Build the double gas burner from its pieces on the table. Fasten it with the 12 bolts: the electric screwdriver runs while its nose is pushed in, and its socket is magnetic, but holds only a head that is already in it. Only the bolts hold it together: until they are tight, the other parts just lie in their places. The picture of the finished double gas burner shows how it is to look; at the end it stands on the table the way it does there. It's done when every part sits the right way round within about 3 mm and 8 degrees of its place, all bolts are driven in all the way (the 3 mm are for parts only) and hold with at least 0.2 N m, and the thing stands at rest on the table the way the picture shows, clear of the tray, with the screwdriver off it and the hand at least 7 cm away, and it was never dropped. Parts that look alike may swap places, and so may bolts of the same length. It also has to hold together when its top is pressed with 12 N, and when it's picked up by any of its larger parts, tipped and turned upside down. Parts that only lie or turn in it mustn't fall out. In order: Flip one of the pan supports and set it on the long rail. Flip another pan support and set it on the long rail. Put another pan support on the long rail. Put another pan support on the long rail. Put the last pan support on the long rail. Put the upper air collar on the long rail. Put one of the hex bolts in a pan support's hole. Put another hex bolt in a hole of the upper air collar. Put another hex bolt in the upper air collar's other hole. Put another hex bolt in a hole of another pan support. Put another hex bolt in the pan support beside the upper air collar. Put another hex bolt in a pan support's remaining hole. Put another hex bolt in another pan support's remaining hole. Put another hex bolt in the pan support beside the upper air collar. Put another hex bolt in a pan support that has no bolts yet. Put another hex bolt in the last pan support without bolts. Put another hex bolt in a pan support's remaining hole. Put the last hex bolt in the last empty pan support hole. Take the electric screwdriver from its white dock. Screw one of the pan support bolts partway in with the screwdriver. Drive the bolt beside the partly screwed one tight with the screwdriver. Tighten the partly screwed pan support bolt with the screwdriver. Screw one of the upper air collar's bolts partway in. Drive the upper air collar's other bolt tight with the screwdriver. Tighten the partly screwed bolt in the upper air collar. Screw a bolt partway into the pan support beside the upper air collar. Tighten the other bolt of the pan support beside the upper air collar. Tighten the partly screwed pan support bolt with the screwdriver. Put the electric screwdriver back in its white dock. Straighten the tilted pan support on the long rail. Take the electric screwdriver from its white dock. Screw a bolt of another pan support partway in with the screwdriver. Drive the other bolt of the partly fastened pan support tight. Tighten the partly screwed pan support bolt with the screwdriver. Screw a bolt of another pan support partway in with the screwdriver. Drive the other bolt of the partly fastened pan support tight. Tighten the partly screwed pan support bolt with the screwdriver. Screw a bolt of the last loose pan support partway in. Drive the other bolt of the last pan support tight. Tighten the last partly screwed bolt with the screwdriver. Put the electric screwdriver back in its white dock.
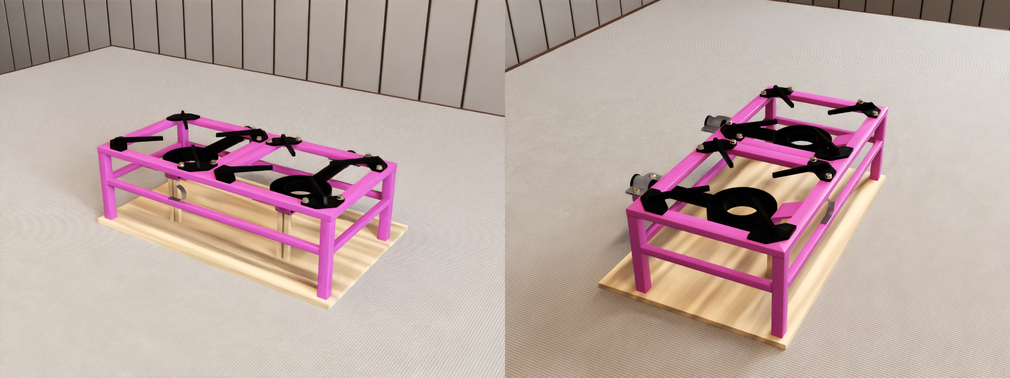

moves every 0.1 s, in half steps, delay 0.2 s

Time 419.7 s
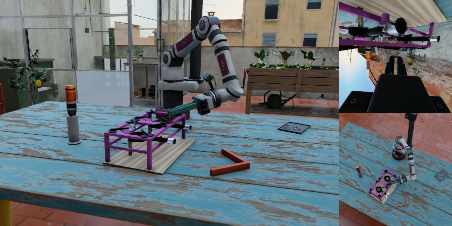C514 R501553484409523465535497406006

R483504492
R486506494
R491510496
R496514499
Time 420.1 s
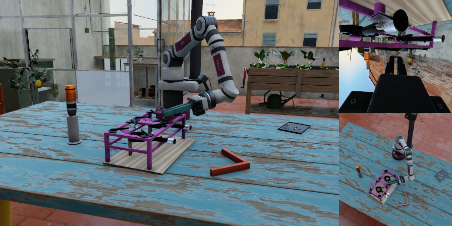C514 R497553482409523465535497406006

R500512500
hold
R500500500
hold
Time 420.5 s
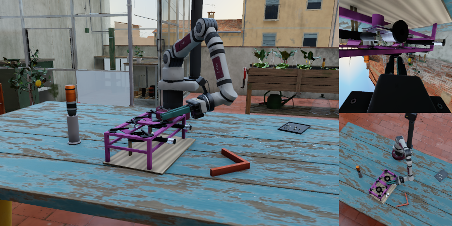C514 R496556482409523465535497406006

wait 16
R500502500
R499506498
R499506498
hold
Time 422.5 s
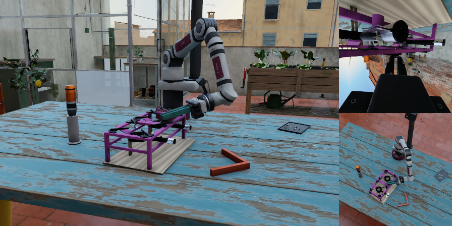C514 R496556482409523465535497406006

hold
hold
hold
hold
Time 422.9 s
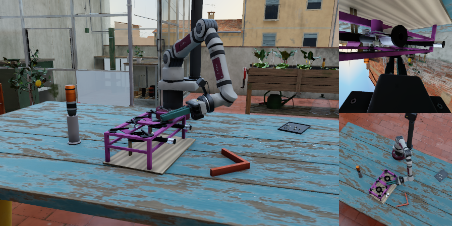C514 R496557481409523465535497406006

hold
hold
hold
hold
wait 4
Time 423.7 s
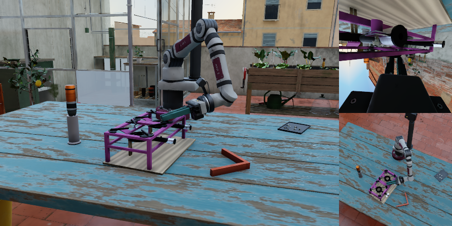C514 R496557481409523465535497406006

hold
hold
hold
hold
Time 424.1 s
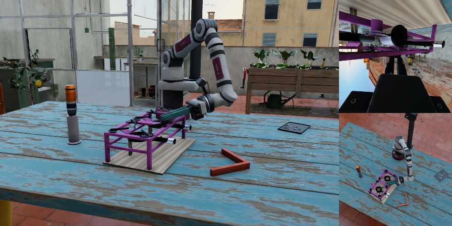C514 R496557481409523465535497406006

R502502499
hold
hold
hold
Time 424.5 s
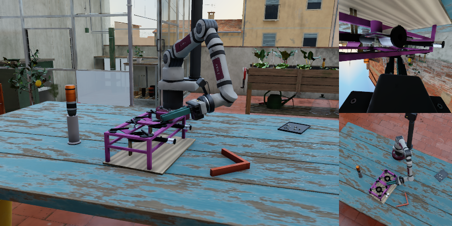C514 R496557481409523465535497406006

hold
hold
R500500500500500500515
R500500500500500500505
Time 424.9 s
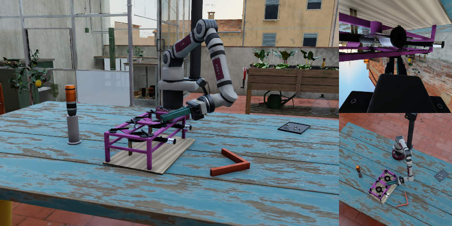C514 R496557481409523465535497406006

hold
hold
hold
hold
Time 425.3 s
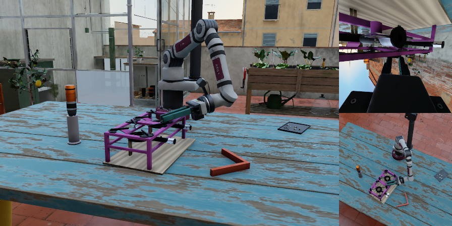C514 R496557481409523465535497406016

hold
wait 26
R503484503499500498500
R513462509499502498503
R542464523500506494500
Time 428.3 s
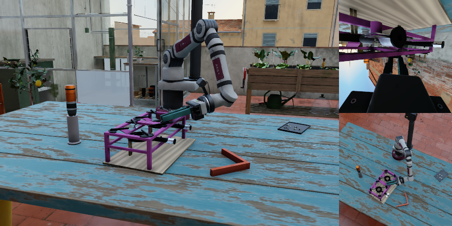C514 R496557481409523465535497406011

R574482541500510485500
R590500551501510481500
R589514556503512480496
R588518554504512478500
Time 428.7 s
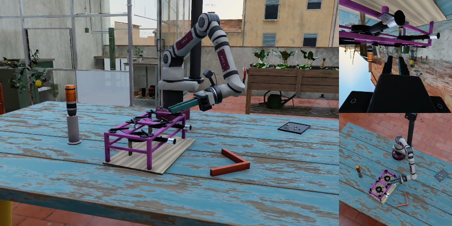C514 R506551486410529469531494405014

R592518551505512476500
R594518552507512473500
R593518555506510471500
R594514552508510469500
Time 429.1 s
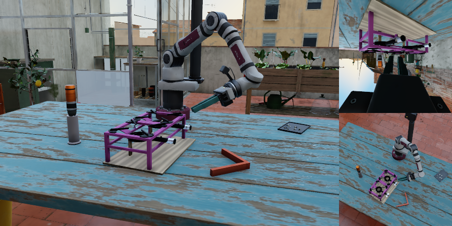C514 R526554498413543476523492403010

R597512549509508466500
R597516547509506466500
R595522548510504468500
R593522550510502468500
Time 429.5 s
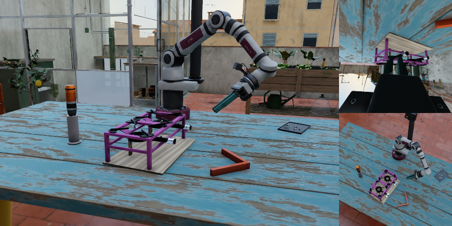C514 R546556509424563484515493401010

R592522553509502466500
R592520553511502466500
R593518550512500468500
R595518550511498466500
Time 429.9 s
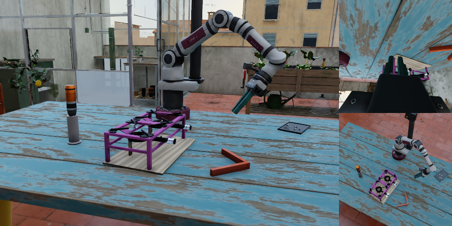C514 R567561520440579490512496401010

R594520552513498465500
R593522550512498463500
R594524546510498464500
R598524545508496464500
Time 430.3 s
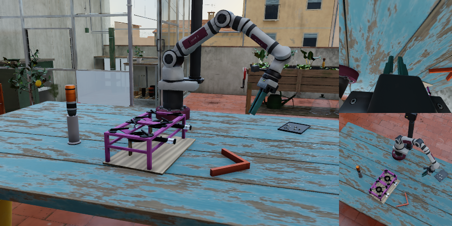C514 R587565531461592496512501401010

R601522546508494464500
R601522546507494465500
R601520548504492463500
R597518549503492466500
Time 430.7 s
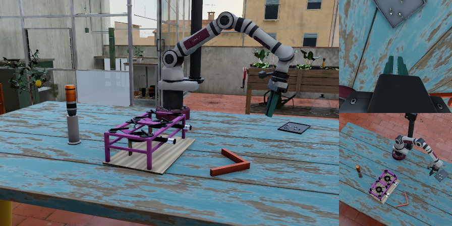C514 R608570541484599501516504401010

R590518547503492468500
R571518538502494472500
R549520527500496479500
R527516515501498487500
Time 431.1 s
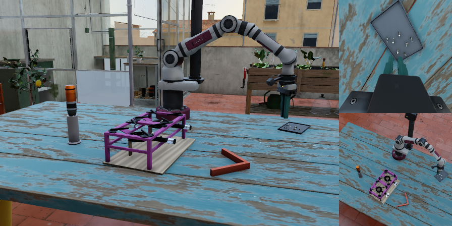C514 R629574552507600503523501403010

hold
hold
hold
hold
